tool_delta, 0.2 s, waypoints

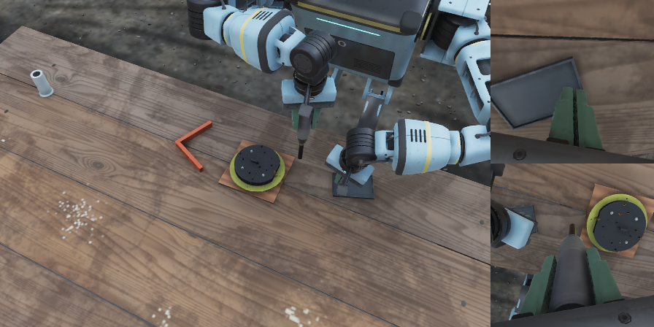R 118 793 677, 0 100 0, -100 0 -5, 31. L 233 1018 663, -6 98 20, -80 -17 57, 2. Base. Camera 1068, -2 82 58, 100 3 0

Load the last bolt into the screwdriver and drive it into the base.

R500501500500500500469 L506512497490492487498 B500500500
